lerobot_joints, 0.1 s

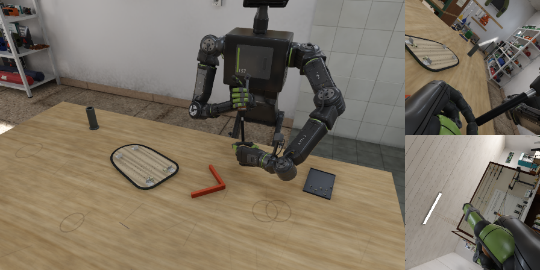R joints 21 6 -66 119 94 63 -11, 407 63 321, 61 63 48, 63 -75 20, 0, tips 66 95 80, 21 33 69, 6 29 60, -11 27 61, -29 44 74. L joints 78 24 -117 52 4 85 143, 432 59 114, -89 -41 -19, -43 90 2, 0, tips 18 -41 106, 19 -54 107, 7 -44 67, -10 -42 59, -22 -41 53. Torso joints 364. Base. Camera 1330 255 728, -78 -32 -54, -38 93 0
{"right_j1.pos": 21.3, "right_j2.pos": 6.5, "right_j3.pos": -66.4, "right_j4.pos": 118.6, "right_j5.pos": 93.8, "right_j6.pos": 63.0, "right_j7.pos": -11.1, "right_grip.pos": 0, "right_thumb_x.pos": 66.1, "right_thumb_y.pos": 94.8, "right_thumb_z.pos": 79.5, "right_index_x.pos": 21.3, "right_index_y.pos": 33.1, "right_index_z.pos": 68.5, "right_middle_x.pos": 5.5, "right_middle_y.pos": 29.3, "right_middle_z.pos": 60.5, "right_ring_x.pos": -10.9, "right_ring_y.pos": 27.2, "right_ring_z.pos": 61.0, "right_little_x.pos": -28.7, "right_little_y.pos": 44.4, "right_little_z.pos": 74.1, "left_j1.pos": 78.2, "left_j2.pos": 24.0, "left_j3.pos": -117.4, "left_j4.pos": 52.0, "left_j5.pos": 3.5, "left_j6.pos": 85.0, "left_j7.pos": 142.5, "left_grip.pos": 0, "left_thumb_x.pos": 17.6, "left_thumb_y.pos": -40.6, "left_thumb_z.pos": 105.7, "left_index_x.pos": 18.9, "left_index_y.pos": -53.7, "left_index_z.pos": 107.3, "left_middle_x.pos": 6.6, "left_middle_y.pos": -43.8, "left_middle_z.pos": 66.6, "left_ring_x.pos": -10.2, "left_ring_y.pos": -41.5, "left_ring_z.pos": 58.9, "left_little_x.pos": -21.8, "left_little_y.pos": -40.7, "left_little_z.pos": 53.5, "t1.pos": 364.3, "forward.pos": 0.0, "left.pos": 0.0, "turn_left.pos": 0.0}

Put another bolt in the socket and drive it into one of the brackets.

{"right_j1.pos": 21.3, "right_j2.pos": 6.4, "right_j3.pos": -66.4, "right_j4.pos": 118.6, "right_j5.pos": 94.0, "right_j6.pos": 62.9, "right_j7.pos": -11.3, "right_grip.pos": 0, "right_thumb_x.pos": 64.1, "right_thumb_y.pos": 95.4, "right_thumb_z.pos": 80.6, "right_index_x.pos": 21.4, "right_index_y.pos": 34.9, "right_index_z.pos": 65.4, "right_middle_x.pos": 5.4, "right_middle_y.pos": 32.5, "right_middle_z.pos": 58.4, "right_ring_x.pos": -11.6, "right_ring_y.pos": 30.0, "right_ring_z.pos": 57.3, "right_little_x.pos": -28.7, "right_little_y.pos": 43.9, "right_little_z.pos": 72.3, "left_j1.pos": 78.0, "left_j2.pos": 22.2, "left_j3.pos": -117.8, "left_j4.pos": 49.0, "left_j5.pos": 2.9, "left_j6.pos": 87.8, "left_j7.pos": 143.2, "left_grip.pos": 0, "left_thumb_x.pos": 18.0, "left_thumb_y.pos": -42.5, "left_thumb_z.pos": 104.7, "left_index_x.pos": 19.0, "left_index_y.pos": -51.6, "left_index_z.pos": 105.9, "left_middle_x.pos": 6.5, "left_middle_y.pos": -44.0, "left_middle_z.pos": 66.0, "left_ring_x.pos": -10.4, "left_ring_y.pos": -42.0, "left_ring_z.pos": 58.4, "left_little_x.pos": -21.5, "left_little_y.pos": -40.8, "left_little_z.pos": 53.6, "t1.pos": 364.3, "forward.pos": 0.1, "left.pos": 0.1, "turn_left.pos": 0.0}
